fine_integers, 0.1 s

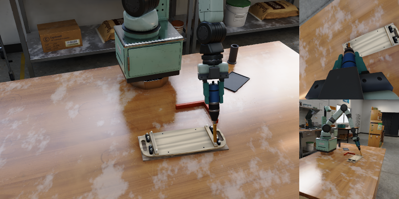R 450 95 930, 42 -4 -91, -31 -95 -10, 36. Camera 1178 -361 1541, -77 24 -59, 30 95 0
45039,9484,92999,-29981,5136,-6671,3619

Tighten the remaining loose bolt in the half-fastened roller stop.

45680,9312,94262,-30284,5166,-5581,2676
